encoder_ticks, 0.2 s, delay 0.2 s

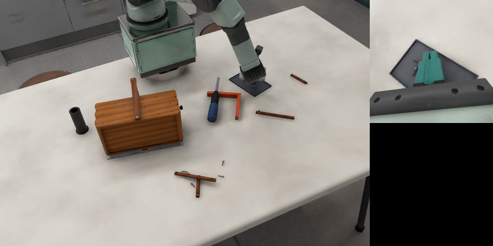R joints -17 70 18 99 34 45 28, 257 299 28, -63 41 -66, 55 84 0, 2. Camera 1240 -337 920, -67 22 -70, 39 92 -8
1860,2848,2256,3170,2440,2563,2371,2

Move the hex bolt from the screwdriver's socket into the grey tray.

1859,2856,2255,3165,2440,2560,2368,0
